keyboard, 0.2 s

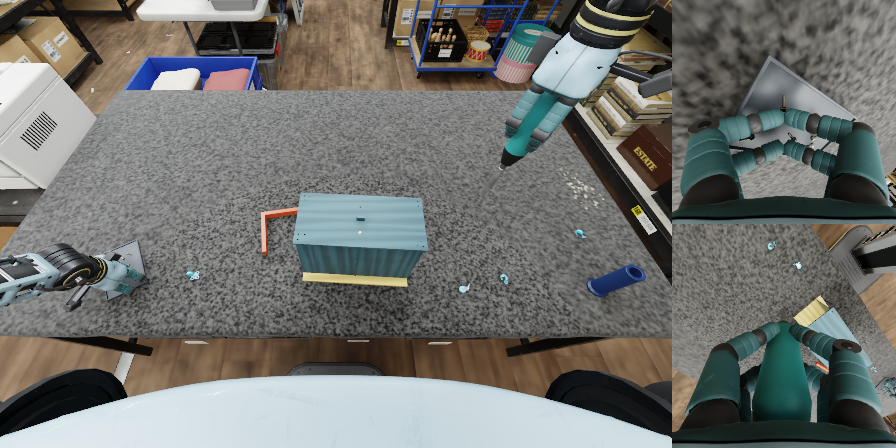R 290 277 333, 1 100 0, -71 0 -71, 8, tips 21 -11 129, 19 13 129, -19 7 128, -19 -8 128. L -554 672 257, -22 94 28, -87 -32 38, 0, tips 18 7 109, 19 -7 109, -19 -7 110, -19 7 109. Base. Head 0 58. Camera 1435, 0 85 53, 100 0 0

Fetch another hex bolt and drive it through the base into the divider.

R> x8 L> thumb 0 0 -1 index 0 0 -1 middle 0 0 -2 ring 0 -1 -2
